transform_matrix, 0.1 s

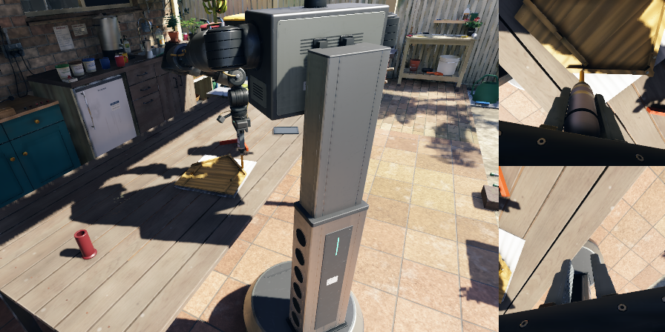R 451 -171 237, 0 0 -100, 0 -100 0, 25. L 382 122 167, 0 -1 -100, 99 -14 0, 32. Base. Camera -753 518 767, 80 -30 -51, -38 -93 -4
right matrix: 1.000 0.000 0.001 0.451 0.000 -1.000 -0.001 -0.171 0.001 0.001 -1.000 0.237; gripper: 0.025
left matrix: 0.135 0.991 -0.002 0.382 0.991 -0.135 -0.007 0.122 -0.007 -0.001 -1.000 0.167; gripper: 0.032
base: 0.000 0.000 0.000

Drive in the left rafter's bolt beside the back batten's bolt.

left matrix: 0.135 0.991 0.003 0.383 0.991 -0.135 -0.007 0.123 -0.007 0.004 -1.000 0.164; gripper: 0.000
